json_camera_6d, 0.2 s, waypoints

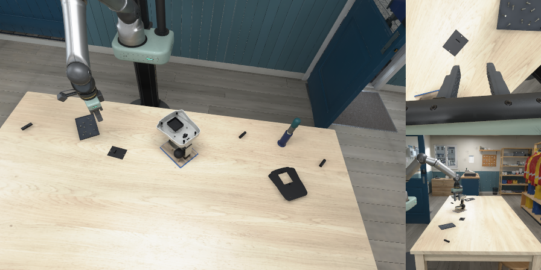R -446 -86 979, -9 56 82, -54 -72 43, 41. Base. Camera 1788, 9 -57 -82
{"arm": {"position": [-0.446, -0.086, 0.979], "rotation": [-0.835, 0.409, -0.369, -0.543, -0.720, 0.432], "gripper": 0.041}, "base": [0.000, 0.000, 0.000]}

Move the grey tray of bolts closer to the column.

{"arm": {"position": [-0.500, -0.082, 1.043], "rotation": [-0.996, -0.052, -0.072, 0.002, -0.826, 0.563], "gripper": 0.110}, "base": [0.000, 0.000, 0.000]}
